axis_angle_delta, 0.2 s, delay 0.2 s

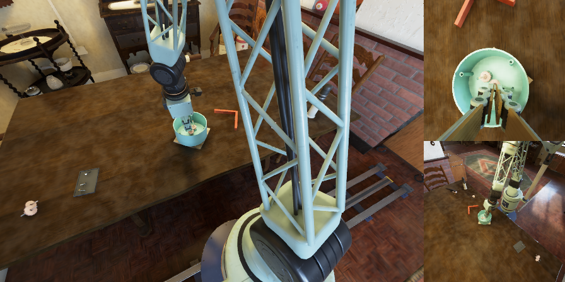R 587 62 84, 18 -12 -98, -97 17 -20, 3. Base. Camera 49 180 670, 56 -25 -79, -41 -91 0

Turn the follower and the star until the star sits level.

position: 0.8 -0.2 0.0; rotation: 0.39 0.85 0.35 7.3; gripper: 0.0
base: 0.0 0.0 0.0
